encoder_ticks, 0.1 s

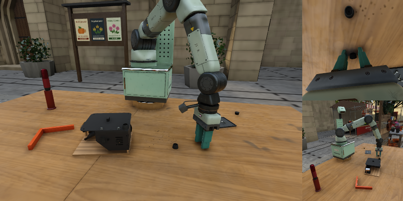R joints -38 62 6 93 -18 26 -61, 387 297 16, 2 -5 -100, -89 -45 0, 34. Camera 934 229 353, -92 -21 -32, -22 97 0
1621,2756,2112,3109,1845,2349,1357,34

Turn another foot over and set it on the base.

1738,2762,2207,3131,1860,2309,1274,34
